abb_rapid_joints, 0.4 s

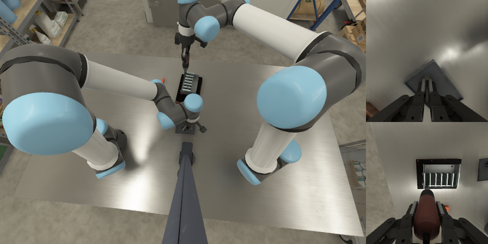R joints 35 19 84 104 90 -49, 494 50 235, 0 2 -100, -100 10 0, 37. L joints 56 12 130 141 90 109, 188 -5 29, 0 1 -100, -80 60 1, 4. Camera -104 6 838, 36 4 -93, 10 -100 0
T_ROB_R: MoveAbsJ [35.0,19.5,83.8,103.8,89.6,-49.4], vmax, fine, tool0;
T_ROB_R: g_MoveTo 36.7;
T_ROB_L: MoveAbsJ [55.9,11.8,130.3,141.5,90.3,109.4], vmax, fine, tool0;
T_ROB_L: g_MoveTo 4.0;

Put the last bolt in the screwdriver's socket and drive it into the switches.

T_ROB_R: MoveAbsJ [35.0,19.6,84.6,104.8,89.6,-49.4], vmax, fine, tool0;
T_ROB_R: g_MoveTo 26.7;
T_ROB_L: g_MoveTo 0.0;
